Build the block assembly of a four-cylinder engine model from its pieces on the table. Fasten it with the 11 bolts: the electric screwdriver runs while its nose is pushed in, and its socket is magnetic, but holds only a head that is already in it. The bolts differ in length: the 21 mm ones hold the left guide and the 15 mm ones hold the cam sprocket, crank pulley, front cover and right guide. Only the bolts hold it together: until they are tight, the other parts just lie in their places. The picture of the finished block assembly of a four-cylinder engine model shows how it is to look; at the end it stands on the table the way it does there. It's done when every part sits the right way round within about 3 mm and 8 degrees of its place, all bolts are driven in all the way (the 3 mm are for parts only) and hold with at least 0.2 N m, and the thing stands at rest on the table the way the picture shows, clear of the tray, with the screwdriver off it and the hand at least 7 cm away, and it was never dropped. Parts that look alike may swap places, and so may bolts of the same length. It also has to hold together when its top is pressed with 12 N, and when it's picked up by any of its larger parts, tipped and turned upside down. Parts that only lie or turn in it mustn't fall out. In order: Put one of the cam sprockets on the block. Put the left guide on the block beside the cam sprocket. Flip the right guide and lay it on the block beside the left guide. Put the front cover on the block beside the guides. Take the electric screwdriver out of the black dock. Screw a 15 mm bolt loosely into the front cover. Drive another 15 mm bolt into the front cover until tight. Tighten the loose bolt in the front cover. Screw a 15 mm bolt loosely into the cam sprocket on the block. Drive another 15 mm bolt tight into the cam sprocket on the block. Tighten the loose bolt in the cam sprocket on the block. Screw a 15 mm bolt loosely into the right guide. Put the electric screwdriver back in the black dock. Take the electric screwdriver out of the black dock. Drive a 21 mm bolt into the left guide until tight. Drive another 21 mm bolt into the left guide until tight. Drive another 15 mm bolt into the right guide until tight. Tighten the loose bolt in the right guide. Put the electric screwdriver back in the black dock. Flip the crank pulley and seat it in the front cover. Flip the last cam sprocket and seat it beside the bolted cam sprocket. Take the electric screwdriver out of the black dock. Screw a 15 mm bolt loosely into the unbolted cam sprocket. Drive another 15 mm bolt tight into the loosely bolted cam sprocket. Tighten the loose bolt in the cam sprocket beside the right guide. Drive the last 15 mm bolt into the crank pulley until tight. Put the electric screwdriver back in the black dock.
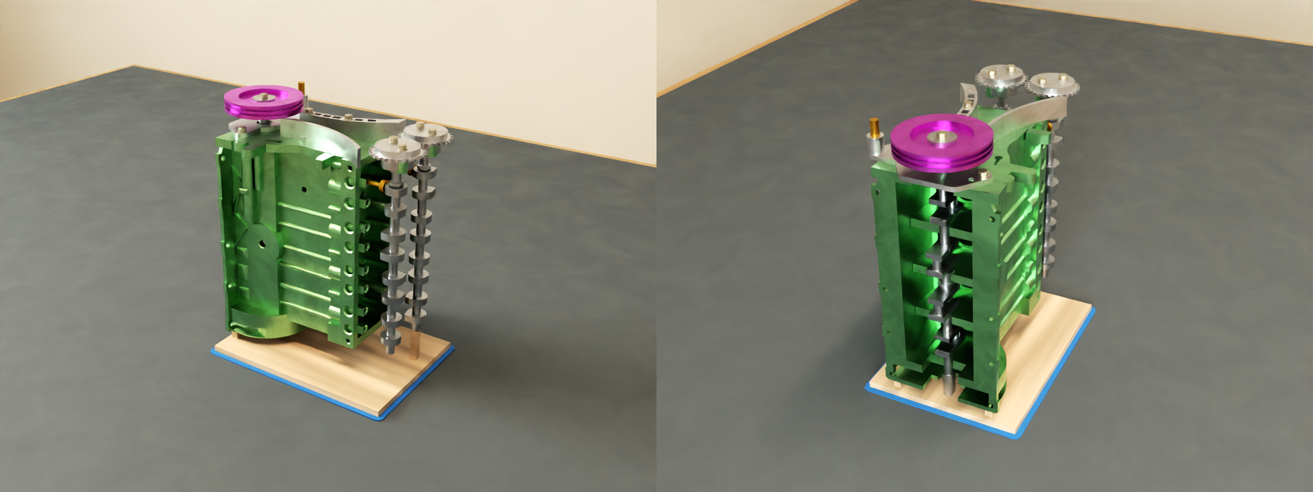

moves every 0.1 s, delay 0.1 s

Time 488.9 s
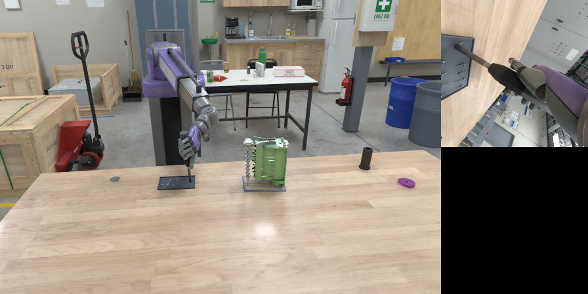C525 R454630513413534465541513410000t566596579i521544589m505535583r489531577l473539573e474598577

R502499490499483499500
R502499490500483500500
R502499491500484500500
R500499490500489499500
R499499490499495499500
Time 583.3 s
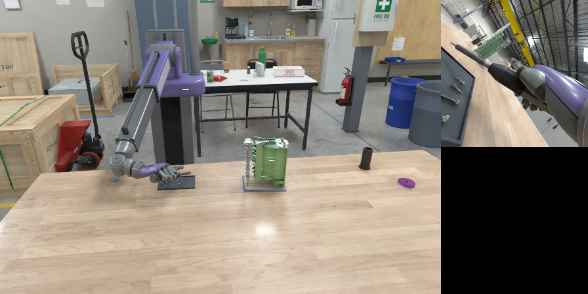C525 R456652493566567466571430499000t565596579i521542587m505533581r489530575l472536571e404627531

hold
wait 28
R501496501
R504490502501500503500
R508482503502501506500
R514473505503501510500
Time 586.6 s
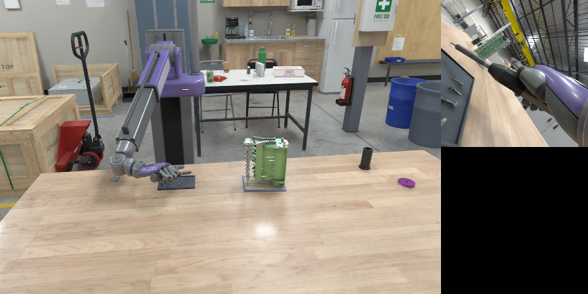C525 R457651493565568466572431499000t565596579i521542587m505533581r489530575l472536571e405626531

R519465507505502513500
R525458507505502515500
R528454508505504517500
R532452508505505518500
R533452508504506518500
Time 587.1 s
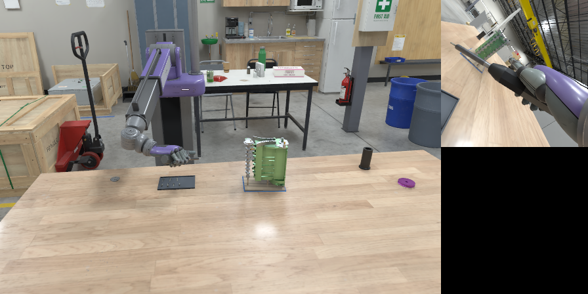C525 R468633496544584469587451491000t565596579i521542587m505533581r489530575l472536571e423594536

R535453507503507518500
R535456506502507518500
R535459504501508518500
R533461502499508517500
R529465501497508517500
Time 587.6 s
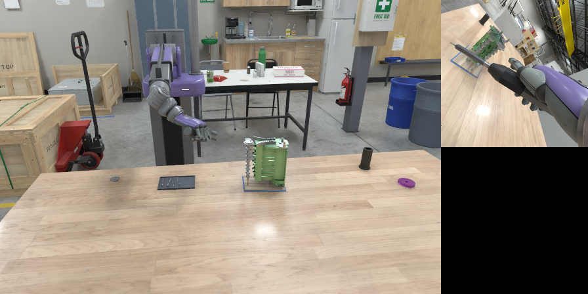C525 R482615498515594470595478479000t565596579i521542587m505533581r489530575l472536571e443571541

R525469500495508517500
R521472500493508517500
R518473500492508516500
R515473499491507515500
R514473498490507515500
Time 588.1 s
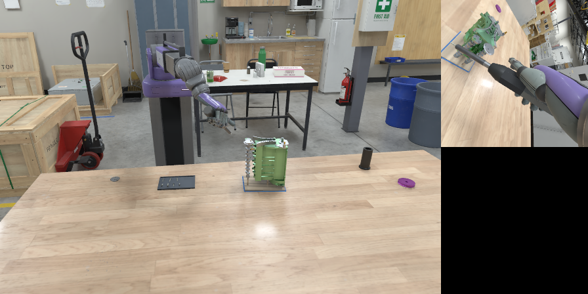C525 R494599498481590461594505465000t565596579i521542587m505533581r489530575l472536571e470551548

R513474499489507514500
R514474500488507514500
R513475501488506513500
R514476502487506513500
R516477503486506513500
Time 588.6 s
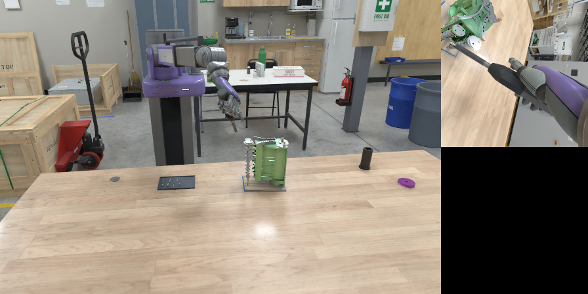C525 R501586496456573448586518452000t565596579i521542587m505533580r489530575l472536571e488544556

R518478505486506512500
R520480506486505511500
R521484507487505510500
R521491508489504508500
R517498508491503506500
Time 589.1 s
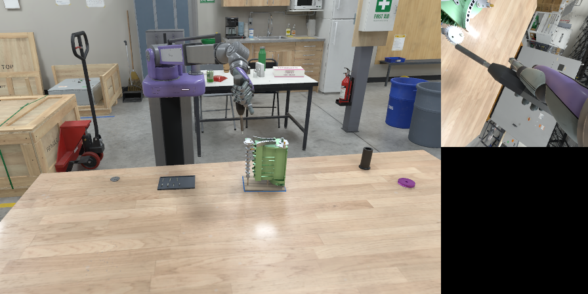C525 R509576498440552439578521441000t565596579i521542587m505533580r489530575l472536571e503544564

R509506506
R503510503498500501500
R499507501
hold
hold
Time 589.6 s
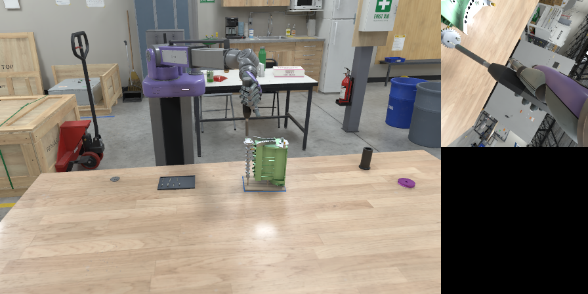C525 R514579499435543437575520437000t565596579i521542587m505533580r489530575l472536571e510550568

hold
hold
hold
hold
hold
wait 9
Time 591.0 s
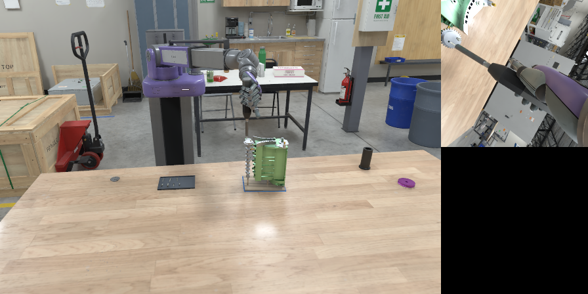C525 R514579499436543437575520437000t565596579i521542587m505533580r489530575l472536571e509550568

hold
hold
hold
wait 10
R499499502
R499502502501500499500
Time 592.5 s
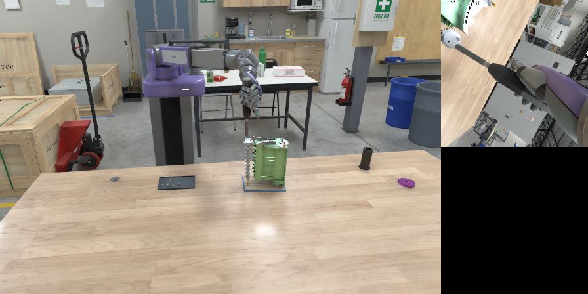C525 R514579500436543437575520437000t565596579i521542587m505533580r489530575l472536571e509550568

R499503502
hold
hold
R499499501
hold
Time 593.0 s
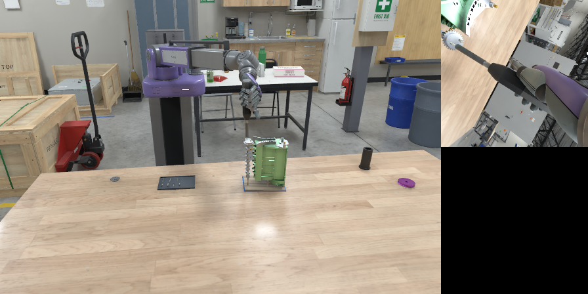C525 R514580500436543437575520437000t565596579i521542587m505533580r489530575l472536571e509551568

R498499500
R498499500
hold
R499499500
hold
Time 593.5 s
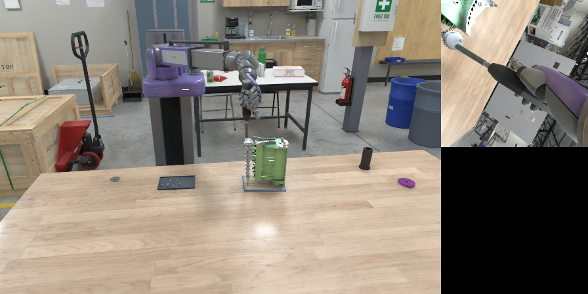C525 R514581499436543437575520437000t565596579i521542587m505533580r489530575l472536571e509552567

R499499500
R499498500
hold
hold
hold
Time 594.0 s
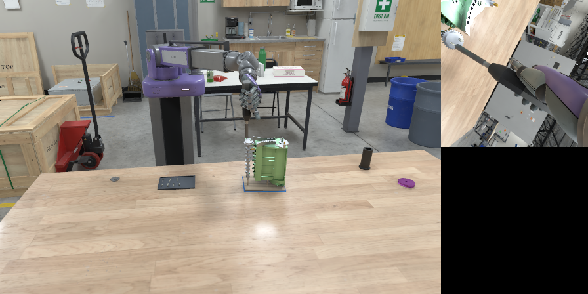C525 R514581499436543437575520437000t565596579i521542587m505533580r489530575l472536571e509552567

R499499502
hold
R499499502
R499498502
hold
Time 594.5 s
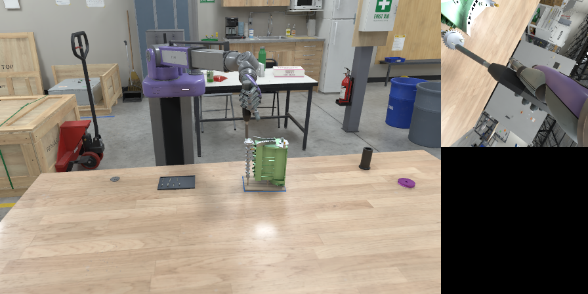C525 R514581499436543437575520437000t565596579i521542587m505533580r489530575l472536571e509552567

hold
hold
hold
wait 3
R499498503499500500500
R499497505497500500500
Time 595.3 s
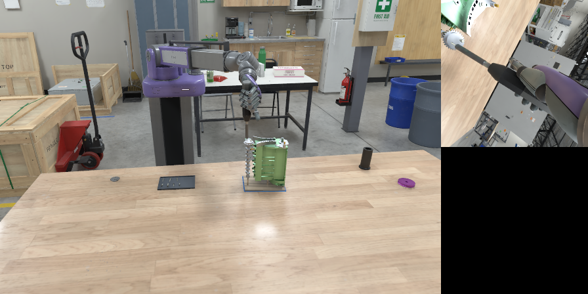C525 R514581499436543437575520437000t565596579i521542587m505533580r489530575l472536571e509552567

R500497507496500500500
R500497508496500500500
R500497508495500500500
R499496507495500500500
R499496507496500501500
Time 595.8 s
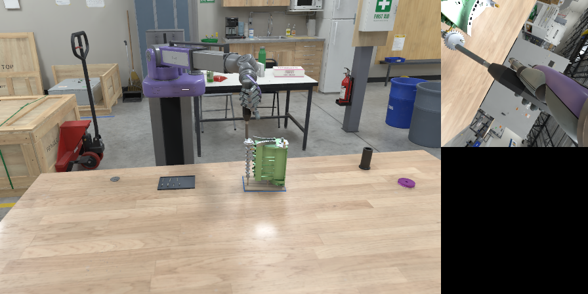C525 R514581502435538434575515436000t565596579i521542587m505533580r489530575l472536571e509555571

R500497507496500501500
R500497507496500501500
R500497507496500500500
R500498506496500500500
R500499505
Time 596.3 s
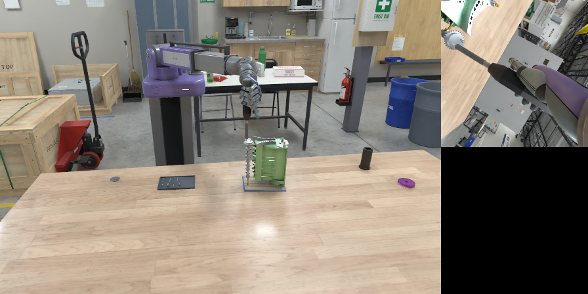C525 R514580505435531431575511435000t565596579i521542587m505533580r489530575l472536571e510558577

hold
R499499502
R499500502
R499501502
hold
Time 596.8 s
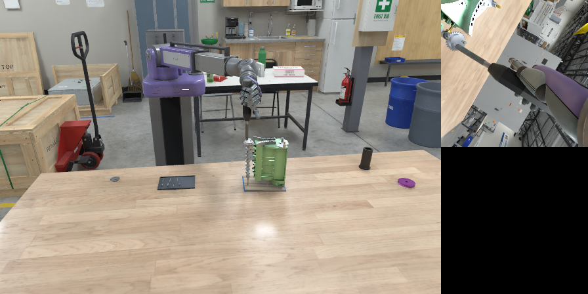C525 R515580506435530431575511434000t565596579i521542587m505533580r489530575l472536571e510559577

R499498501
Rr500499496
hold
hold
Rr500500495
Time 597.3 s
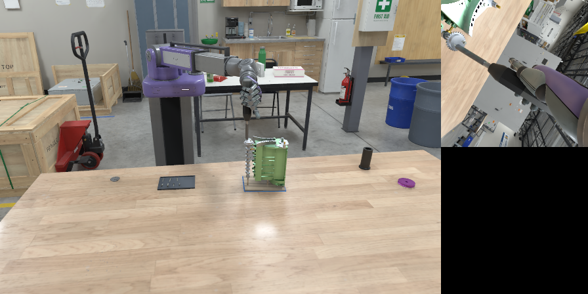C525 R515580506435530431575511434000t565596579i521542587m505533580r489529574l472536570e510559577

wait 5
R499498501500499500500
hold
hold
hold
R500499501
R500498502
hold
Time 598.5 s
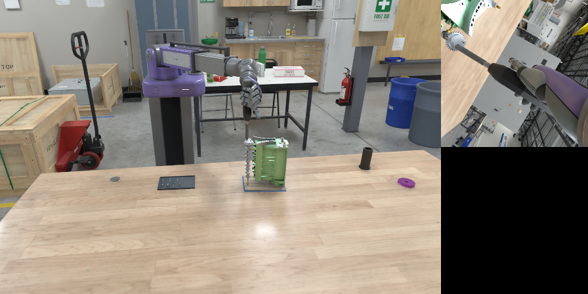C525 R515580506435530430575511435000t565596579i521542587m505533580r489529574l472536570e510559577

R498499502
R498499502
R497498502
R498498501
R498498500
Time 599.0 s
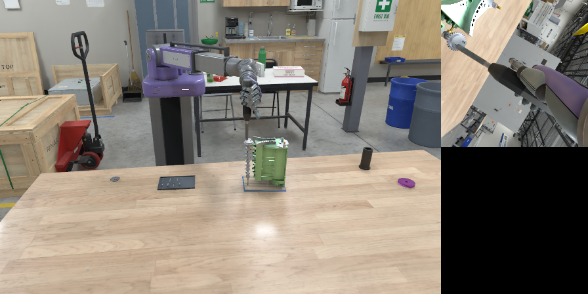C525 R514580506435530430575511435000t565596579i521542587m505533580r489529574l473536570e510559578

R498498499
R499498499
R500498500
R501498501
hold
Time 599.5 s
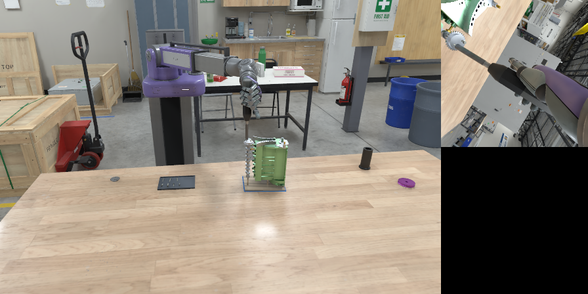C525 R515580505435530430575511435000t565596579i521542587m505533580r489529574l473536570e510559577

R499499502
hold
R498499502
hold
hold
hold
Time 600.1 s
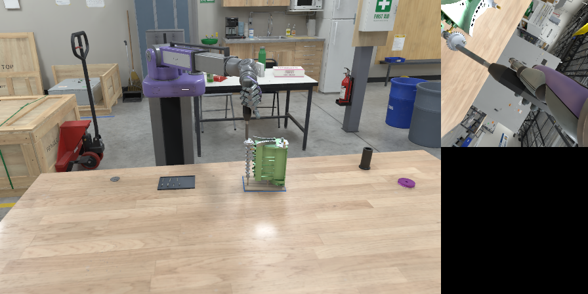C525 R515580506435530430575511435000t565596579i521542587m505533580r489529574l472536570e510559578

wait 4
R499500501
R499501501
R499502501
hold
hold
R499501500
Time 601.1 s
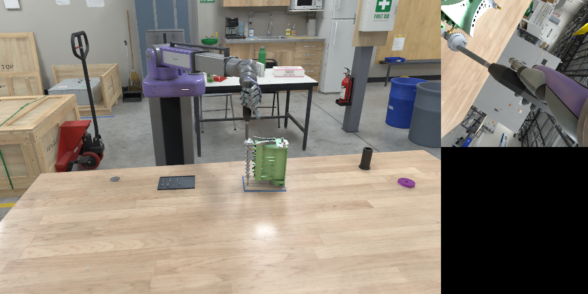C525 R515581506435530430575511435000t565596579i521542587m505533580r489529574l472536570e510560578

hold
R499501501
hold
hold
R499501500
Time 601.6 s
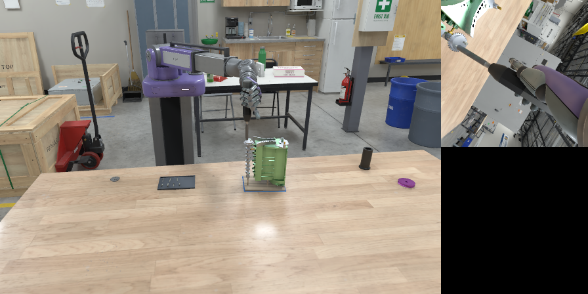C525 R515581506435530430575511435000t565596579i521542587m505533580r489529574l472536570e510560577

hold
hold
R499501501
hold
R498502501
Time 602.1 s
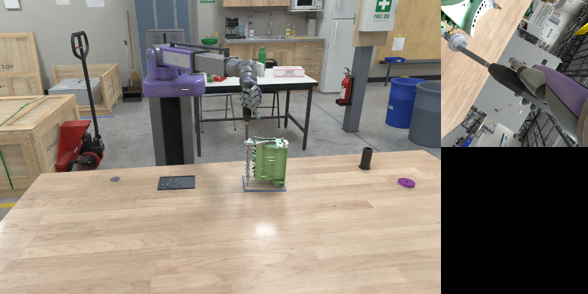C525 R515581506435530430575511435000t565596579i521542587m505533580r489529574l472536570e510560577

hold
hold
R499501500
R500501500
hold
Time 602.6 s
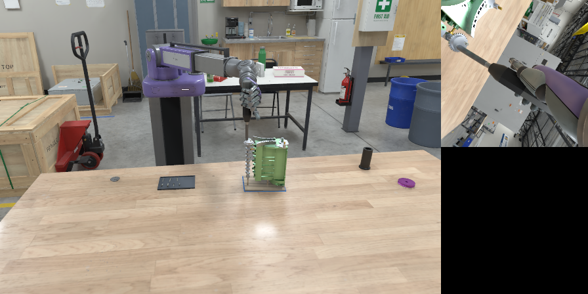C525 R514582506435531430575510435000t565597579i521542587m505533580r489529574l472536570e510560577

hold
hold
hold
hold
hold
